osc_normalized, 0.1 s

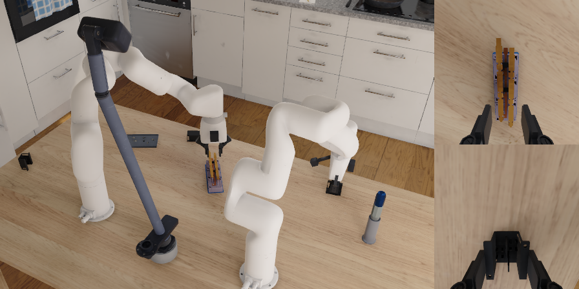R 566 -436 46, 0 0 -100, 99 15 0, 54. L 436 30 133, 1 -1 -100, 53 -85 1, 40. Camera -847 -647 1240, 71 37 -60, 46 -89 0

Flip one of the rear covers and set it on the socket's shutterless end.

[0.000, 0.000, 0.000, 0.000, 0.000, 0.000, 0.00, 0.000, 0.000, 0.000, 0.000, 0.000, 0.000, -0.22]
